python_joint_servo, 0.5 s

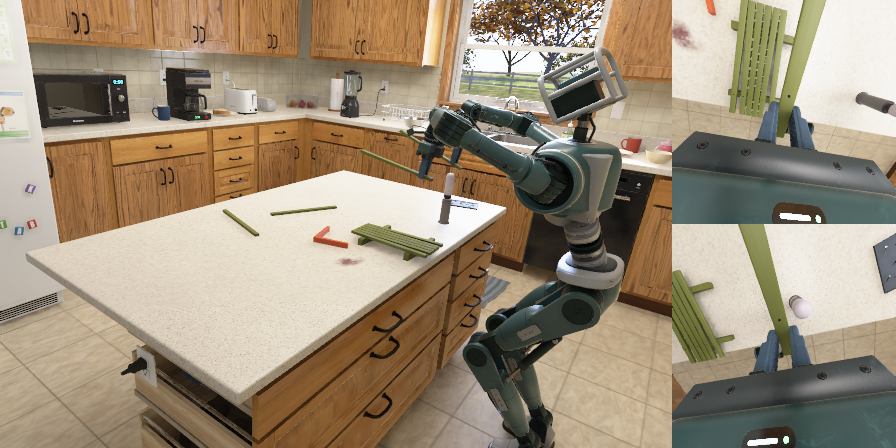R joints 109 36 -88 100 -82 96 -116, 473 -135 275, 18 0 -98, 0 -100 0, 17. L joints 121 35 -106 101 -74 84 -118, 473 133 263, 17 0 -99, 0 -100 0, 17. Torso joints 323. Base. Camera -216 1583 630, 55 -76 -34, -79 -61 6
right.servo_j([1.894, 0.631, -1.534, 1.748, -1.434, 1.672, -2.018])
right.gripper.move(0.017)
left.servo_j([2.107, 0.608, -1.843, 1.757, -1.284, 1.461, -2.051])
left.gripper.move(0.017)
torso.move(0.323)
base.move(0.000, 0.000, 0.000)

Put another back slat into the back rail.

right.servo_j([1.895, 0.633, -1.534, 1.750, -1.435, 1.671, -2.017])
right.gripper.move(0.000)
left.servo_j([2.108, 0.607, -1.843, 1.758, -1.286, 1.460, -2.049])
left.gripper.move(0.000)
base.move(-0.001, 0.068, 0.002)
